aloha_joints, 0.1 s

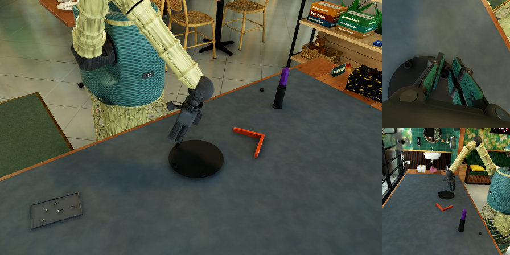R joints 145 4 22 107 -27 -64 -5, 634 -123 80, -28 -24 -93, -64 76 -1, 20. Torso joints 430. Camera 1401 -633 830, -63 48 -61, 58 81 3
[2.530, 0.077, 0.379, 1.876, -0.464, -1.123, -0.085, 0.18, 0.430]

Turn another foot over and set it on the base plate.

[2.554, 0.096, 0.418, 1.941, -0.466, -0.883, -0.037, 0.11, 0.430]
